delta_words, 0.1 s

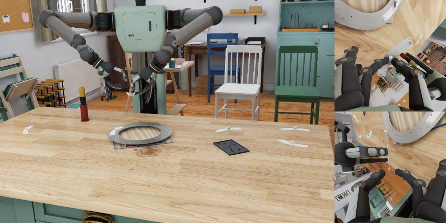R -247 403 1899, 73 68 -6, -67 74 5, 21, tips 0 -20 145, 23 103 129, 0 18 146, -23 100 131. L -180 438 1862, -66 75 9, -74 -61 -28, 3, tips 0 11 144, 23 -78 145, 0 -9 147, -23 -78 145. Base. Camera 622, -1 28 96, 100 4 0

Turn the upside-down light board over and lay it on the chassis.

R left 7 down 1 near 3 tipaway 3 cw 2 tipleft 1t500500500i500500500m500499500r500503497 L right 1 down 4 near 1 tipaway 2 ccw 2 tipright 2 close 3t500493497i500500500m500514494r500499500 B500500500
